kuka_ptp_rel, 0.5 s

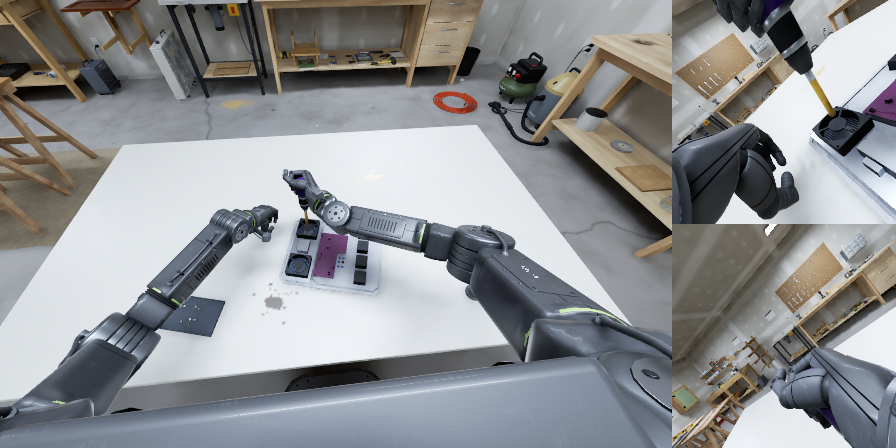R joints 51 20 -81 79 122 25 20, 613 90 1002, 27 96 -7, 96 -27 6, 0, tips 30 54 86, 17 32 58, 5 29 59, -7 24 58, -18 23 58. L joints 29 29 -42 82 33 -42 14, 591 144 828, 12 -12 -99, -92 35 -16, 3, tips 15 -28 90, 15 -51 91, 5 -37 62, -8 -34 56, -18 -33 50. Torso joints 794. Base. Head -6 54. Camera 128 -7 1454, 58 -6 -81, -10 -99 0

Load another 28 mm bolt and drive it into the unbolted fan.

R: PTP_REL {A1 -11.85, A2 -3.02, A3 -1.37, A4 18.15, A5 1.53, A6 29.69, A7 -17.29}
R: SET_thumb({thumb_x 0.9, thumb_y 0.4, thumb_z -0.8})
R: SET_ring({ring_x -0.5, ring_y 0.0, ring_z 0.9})
L: PTP_REL {A1 -17.10, A2 12.27, A3 9.53, A4 15.39, A5 -2.24, A6 0.06, A7 12.11}
SET_torso({t1 -1.5})
